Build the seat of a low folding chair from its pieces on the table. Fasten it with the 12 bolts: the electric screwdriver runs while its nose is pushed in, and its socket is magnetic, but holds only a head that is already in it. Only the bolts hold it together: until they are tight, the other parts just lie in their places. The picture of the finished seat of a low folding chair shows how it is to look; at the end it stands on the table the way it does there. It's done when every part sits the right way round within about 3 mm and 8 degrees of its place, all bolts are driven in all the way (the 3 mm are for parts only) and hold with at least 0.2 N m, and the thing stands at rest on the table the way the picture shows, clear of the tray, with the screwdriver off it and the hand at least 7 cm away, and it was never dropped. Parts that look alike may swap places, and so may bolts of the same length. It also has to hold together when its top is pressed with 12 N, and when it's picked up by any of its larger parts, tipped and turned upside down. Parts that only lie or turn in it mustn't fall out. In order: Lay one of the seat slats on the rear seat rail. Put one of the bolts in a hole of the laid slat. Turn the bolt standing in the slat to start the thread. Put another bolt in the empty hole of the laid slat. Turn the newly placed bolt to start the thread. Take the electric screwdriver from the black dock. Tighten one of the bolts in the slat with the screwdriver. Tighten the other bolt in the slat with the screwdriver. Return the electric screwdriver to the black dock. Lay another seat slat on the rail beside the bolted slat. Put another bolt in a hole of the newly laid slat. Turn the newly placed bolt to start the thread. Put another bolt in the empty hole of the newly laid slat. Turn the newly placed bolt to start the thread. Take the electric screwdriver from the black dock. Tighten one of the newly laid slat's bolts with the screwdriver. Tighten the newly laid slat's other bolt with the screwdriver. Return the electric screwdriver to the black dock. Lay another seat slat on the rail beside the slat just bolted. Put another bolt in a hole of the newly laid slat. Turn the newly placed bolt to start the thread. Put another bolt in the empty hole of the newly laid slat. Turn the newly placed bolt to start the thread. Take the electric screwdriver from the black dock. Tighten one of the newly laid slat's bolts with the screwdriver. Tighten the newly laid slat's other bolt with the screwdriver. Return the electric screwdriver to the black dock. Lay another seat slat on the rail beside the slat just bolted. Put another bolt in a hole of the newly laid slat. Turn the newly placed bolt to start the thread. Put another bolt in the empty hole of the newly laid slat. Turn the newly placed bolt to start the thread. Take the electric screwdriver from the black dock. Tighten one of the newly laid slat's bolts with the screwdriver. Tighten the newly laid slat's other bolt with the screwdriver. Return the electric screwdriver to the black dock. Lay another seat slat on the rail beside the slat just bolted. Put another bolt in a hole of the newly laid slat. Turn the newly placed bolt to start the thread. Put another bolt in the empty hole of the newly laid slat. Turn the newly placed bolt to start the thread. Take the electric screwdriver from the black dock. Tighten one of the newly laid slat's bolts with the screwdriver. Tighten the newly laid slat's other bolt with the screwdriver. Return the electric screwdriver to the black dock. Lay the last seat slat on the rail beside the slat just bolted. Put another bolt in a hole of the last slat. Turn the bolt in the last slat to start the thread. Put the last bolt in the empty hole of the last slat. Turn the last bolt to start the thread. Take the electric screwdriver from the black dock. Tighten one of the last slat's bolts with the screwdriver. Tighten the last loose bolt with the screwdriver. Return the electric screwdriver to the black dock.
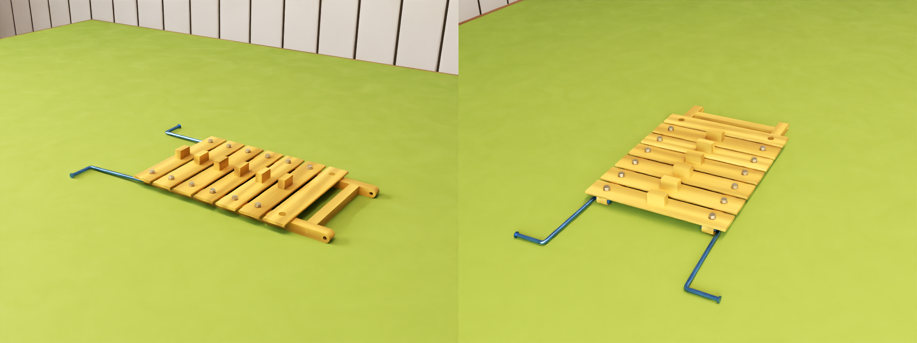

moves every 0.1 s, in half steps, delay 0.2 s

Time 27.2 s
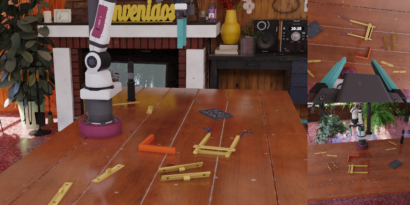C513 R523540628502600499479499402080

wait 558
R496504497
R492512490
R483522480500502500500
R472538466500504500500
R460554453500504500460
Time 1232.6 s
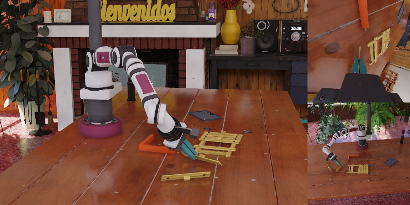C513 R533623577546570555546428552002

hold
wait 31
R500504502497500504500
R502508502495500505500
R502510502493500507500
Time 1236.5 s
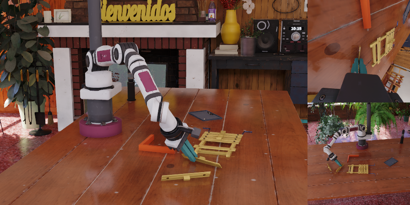C513 R533625578542575551549433556002

hold
hold
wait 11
R496502497
R493500493
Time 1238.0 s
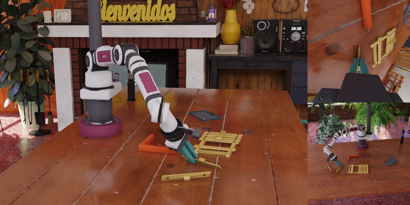C513 R533626578542575551550433556008

R492500490
R492496490
R490492488
R490486488498500500500
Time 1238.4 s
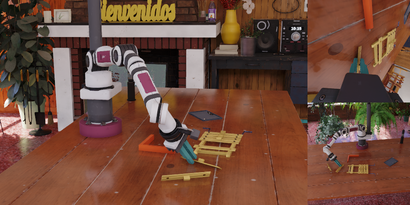C513 R531626576542575551550434556008

R492480490498496500520
R497478493492486498500
R502480498486474499500
R506486501478458500500
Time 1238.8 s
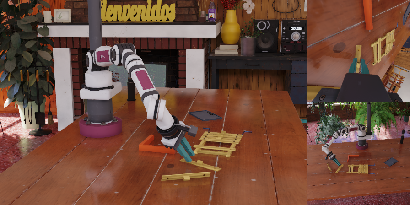C513 R530622574540576551547435560026

R508492500470444498500
R508498500466432497500
R510500500462426499500
R510502500460426498500
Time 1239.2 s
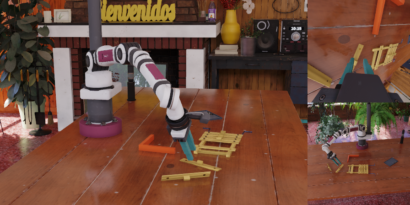C513 R531620575522586546517450585029

R509502498460426498500
R511500494462424499500
R516498493462426499500
R517500495464432497500
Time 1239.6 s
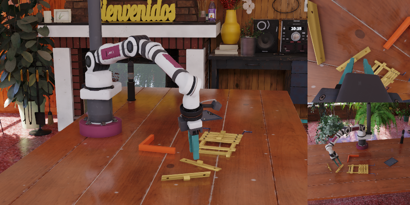C513 R533621575503597526466477591029

R517502497470442498500
R515504499478458500500
R511508498484472499500
R504510499492486498500
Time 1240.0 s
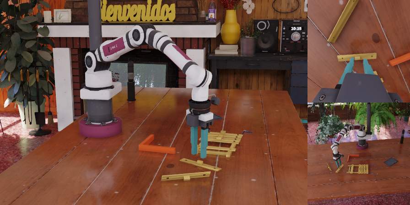C513 R536621574498600503430496571029

R500510500498496500500
R500508500
R500504500
hold
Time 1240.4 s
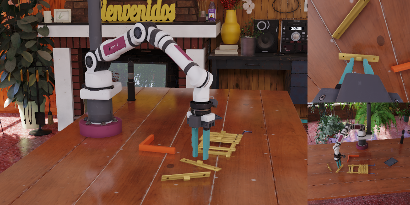C513 R536623574498600499425499567029

R500500500
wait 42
R500502500500498500500
R500506498
R498510498
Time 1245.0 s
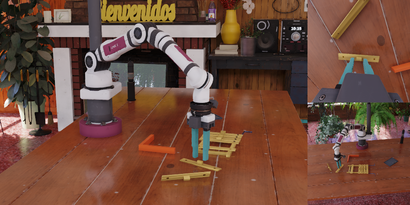C513 R536624574498600499425499566029

R498512500498498500500
R500514502
R500512502
R500510500
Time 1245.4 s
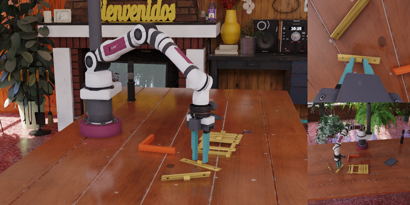C513 R536626574498600499424500566029

R502506500
hold
hold
R500500500500500500496
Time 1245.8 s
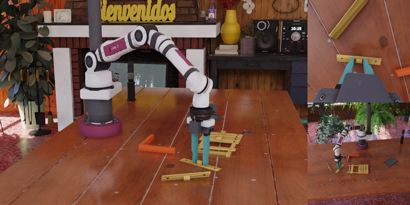C513 R536628574498600498424500565029

hold
hold
R500500500500500500496
hold
R500500500500500500496
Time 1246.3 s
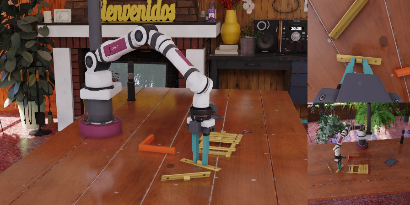C513 R536628574498600498424500565021

hold
R500500498500500500496
hold
R500500500500500500496
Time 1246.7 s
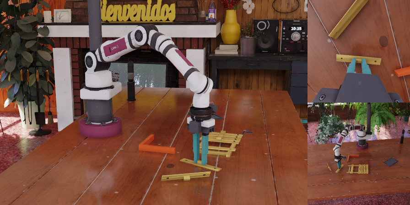C513 R536628574498600499424500565017

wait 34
R500498500
R500494500
R500490500
R500486502
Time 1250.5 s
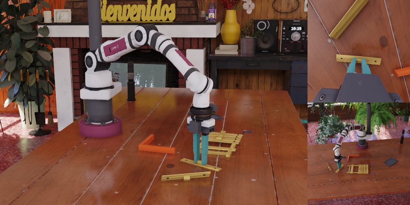C513 R536627574498600498424500565017

R502480511
R508476522500496500500
R519472540502492500500
R527472558502486500500
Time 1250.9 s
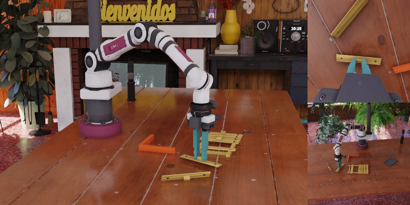C513 R537624576498600498424500565017

R534476578500482502500
R537478591500478500500
R543484594502474500500
R547490595504472501500
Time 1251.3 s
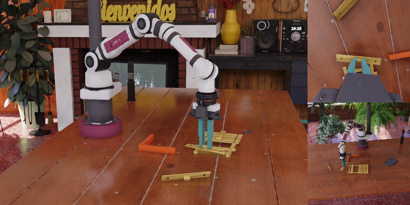C513 R544618592498600497416500554017

R545498592502474500500
R539504589502478500500
R532514574502484498500
R524522556502490498500
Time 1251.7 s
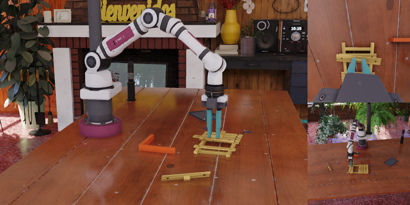C513 R553617611498600497407499538017

R514526533502494498500
R507526516
R503520507
R502516502
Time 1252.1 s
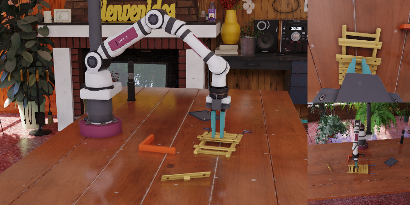C513 R556622620499600498406499533017

R500510502
R500506502
hold
hold
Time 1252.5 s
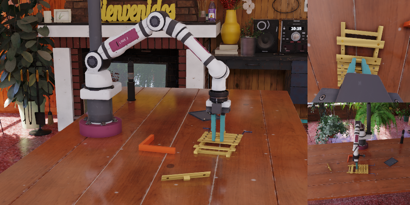C513 R556624620499600498406500533017

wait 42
R500502500
R500504500
hold
R500502500
hold
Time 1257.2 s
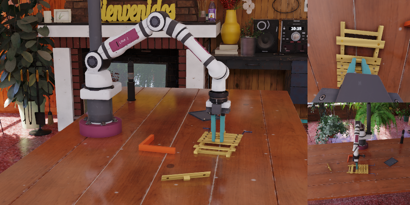C513 R556625620499600498406500533017

R500502500
R500502500
R500502500
hold
R500502500
R500504500
hold
hold
R500502500
hold
hold
hold
R500504500
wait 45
R500502500500500500514
R500502500500500500509
R500500500
hold
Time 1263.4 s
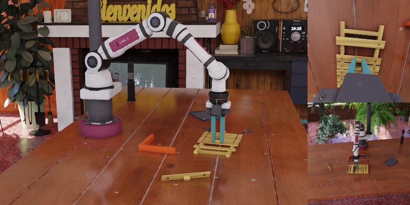C513 R556625620499600498406500533017

hold
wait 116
R500498500
R500492500
R500486500
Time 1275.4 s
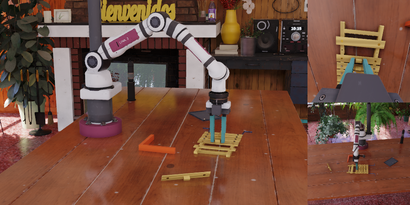C513 R556625620499600498406500533026

R500480502
R500478510500494500500
R502478523500488502500
R504478544500478502500
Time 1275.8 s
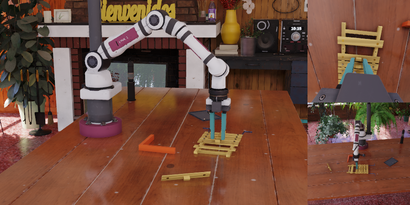C513 R556621621499600498405500532026

R508480565500466500496
R508484583500450500500
R508492595500438500500
R508496602500428500496
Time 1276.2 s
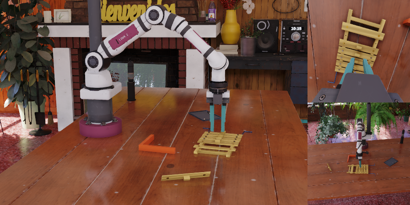C513 R557617634499600497400500507022

R508498604502420500500
R506500603502416502500
R507500601502414502500
R505500597502414500500
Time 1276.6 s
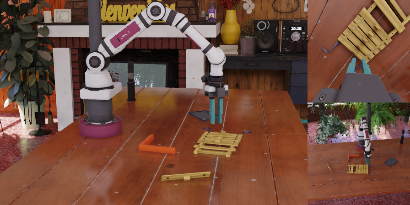C513 R558616655501600496412499452018

R506498593502414500500
R505500591502414500500
R505502591502414500500
R507504589502416500500
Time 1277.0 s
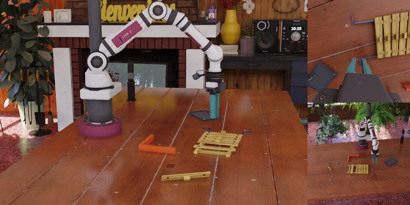C513 R559616674502600497458499409018

R507506589502416502500
R508510595502416500500
R508516602502418500500
R508518605502424500500
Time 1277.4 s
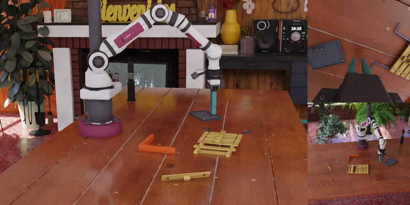C513 R561617693502600499519499402018

R506518603502432498500
R504518593502444498500
R503518578502456500500
R504516554502470498500
